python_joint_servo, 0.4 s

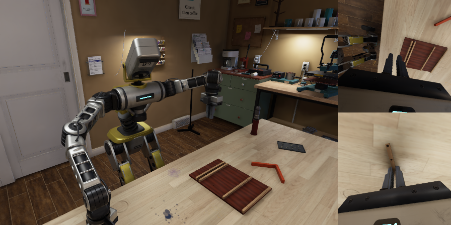R joints 83 48 -105 46 -79 72 -27, 535 -466 15, 0 0 -100, 40 -92 0, 8. L joints 112 56 -92 113 -72 100 -33, 386 227 257, 0 0 -100, 100 -2 0, 11. Torso joints 347. Base. Camera 1043 -615 679, -71 60 -36, 64 77 0
right.servo_j([1.444, 0.836, -1.831, 0.797, -1.384, 1.260, -0.469])
right.gripper.move(0.008)
left.servo_j([1.948, 0.976, -1.597, 1.965, -1.262, 1.752, -0.579])
left.gripper.move(0.011)
torso.move(0.347)
base.move(0.000, 0.000, 0.000)

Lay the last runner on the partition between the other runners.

right.servo_j([1.458, 0.844, -1.831, 0.811, -1.388, 1.272, -0.463])
right.gripper.move(0.000)
left.servo_j([1.927, 0.978, -1.590, 1.950, -1.248, 1.710, -0.539])
